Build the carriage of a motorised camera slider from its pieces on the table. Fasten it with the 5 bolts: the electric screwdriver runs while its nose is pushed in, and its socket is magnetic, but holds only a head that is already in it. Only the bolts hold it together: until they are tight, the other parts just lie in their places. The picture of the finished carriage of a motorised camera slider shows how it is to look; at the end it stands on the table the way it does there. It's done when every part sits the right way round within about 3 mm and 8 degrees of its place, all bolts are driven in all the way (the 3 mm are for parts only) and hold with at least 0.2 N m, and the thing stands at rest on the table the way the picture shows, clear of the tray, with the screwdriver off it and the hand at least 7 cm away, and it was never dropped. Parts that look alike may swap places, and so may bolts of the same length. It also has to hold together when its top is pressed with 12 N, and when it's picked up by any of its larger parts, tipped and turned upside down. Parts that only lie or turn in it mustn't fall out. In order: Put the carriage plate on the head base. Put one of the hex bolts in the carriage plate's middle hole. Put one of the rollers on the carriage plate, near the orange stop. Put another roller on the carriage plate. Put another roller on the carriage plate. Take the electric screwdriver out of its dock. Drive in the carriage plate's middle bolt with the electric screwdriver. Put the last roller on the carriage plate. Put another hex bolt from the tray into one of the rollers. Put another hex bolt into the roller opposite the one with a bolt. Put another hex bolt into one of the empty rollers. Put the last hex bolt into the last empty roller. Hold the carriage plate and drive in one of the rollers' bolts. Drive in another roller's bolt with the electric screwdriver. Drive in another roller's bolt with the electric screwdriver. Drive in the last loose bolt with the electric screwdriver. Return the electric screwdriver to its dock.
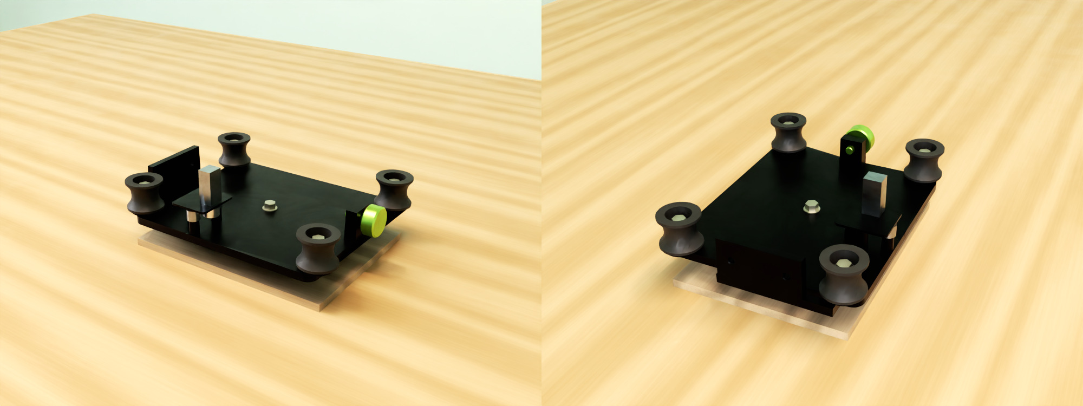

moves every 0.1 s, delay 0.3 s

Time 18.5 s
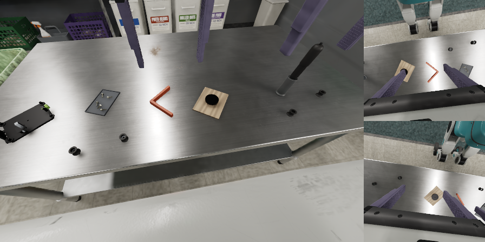C556 R570538323500600499401500483128e613482261 L493547324500600500401500484128e431503289

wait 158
L499500500
L496501500500498500497e496496497
L488504499500495500500e486492494
L479506499501491499493e476492492
L468509499501486499500
L459512499501482499495
L454514499501480498500
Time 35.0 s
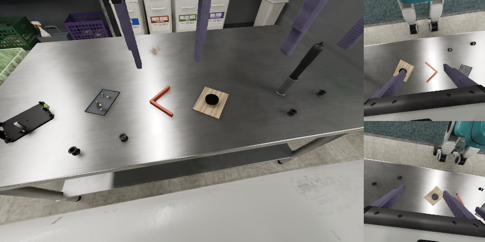C556 R570537323500600499401500483128e612481261 L491548324500600500402500480128e428501287

L452515498501479498495e455507483
L452515498500479498500
L452514498500479498495
L452515498500479498500
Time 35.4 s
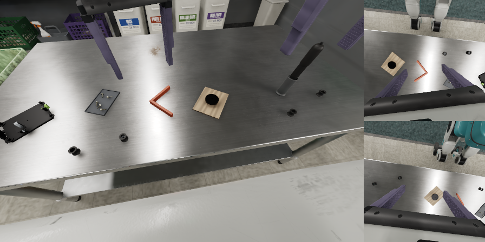C556 R570537323500600499401500483128e612482261 L474552324502600503410503457116e411502283

L452514498500479498495
L452514498500480499500
L452515498500480498496e471509473
L452515498500479498500
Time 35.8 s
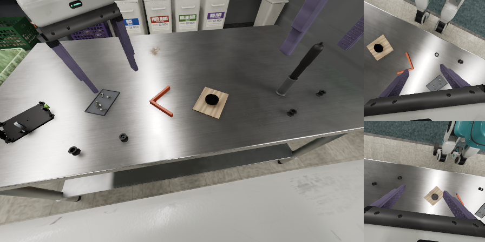C556 R570537323500600499401500483128e612482261 L453559323505600505429507430106e393507274

L452514498500479498495
L452515499500479498500
L452515499500479498495
L452514498500479497500
